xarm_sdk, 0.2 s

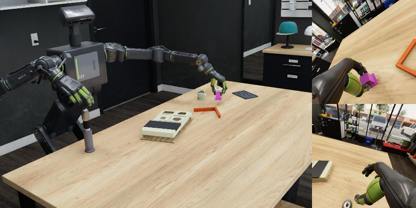R 472 -324 262, 10 44 -89, 99 -9 7, 64, tips 15 6 124, 23 86 125, 7 85 126, -10 40 66, -21 39 60. L 585 580 70, 1 -1 -100, -93 -36 -1, 23, tips 15 -28 124, 24 -65 125, 6 -65 125, -10 -43 56, -22 -42 51. Base. Camera 1673 -1228 731, -63 71 -32, 76 65 -6
right.set_servo_cartesian([471.6, -323.8, 262.5, 175.7, -26.2, 86.9])
right.set_gripper_position(567)
right.move_thumb(14.9, 6.4, 124.5)
right.move_index(23.3, 85.8, 125.3)
right.move_middle(6.6, 85.0, 125.7)
right.move_ring(-9.6, 40.4, 66.1)
right.move_little(-21.3, 39.3, 59.8)
left.set_servo_cartesian([585.2, 579.8, 70.0, -179.4, -0.7, -68.9])
left.set_gripper_position(199)
left.move_thumb(15.0, -27.6, 124.2)
left.move_index(23.7, -64.8, 125.2)
left.move_middle(6.0, -65.3, 125.3)
left.move_ring(-9.8, -43.5, 55.6)
left.move_little(-21.6, -41.7, 50.8)
base.move(0.0, 0.0, 0.0)

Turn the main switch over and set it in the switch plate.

right.set_servo_cartesian([491.7, -301.9, 288.5, 173.2, -41.8, 85.9])
right.set_gripper_position(546)
right.move_thumb(15.3, 9.6, 124.5)
right.move_index(23.3, 84.1, 125.3)
right.move_middle(6.6, 82.7, 125.2)
right.move_little(-20.8, 38.6, 60.0)
left.set_servo_cartesian([578.1, 553.1, 88.4, -181.2, -5.4, -70.6])
left.set_gripper_position(69)
left.move_thumb(16.2, -38.4, 122.0)
left.move_index(22.9, -58.9, 123.7)
left.move_middle(6.5, -60.7, 122.9)
left.move_ring(-9.9, -43.7, 55.4)
left.move_little(-21.1, -41.0, 51.5)
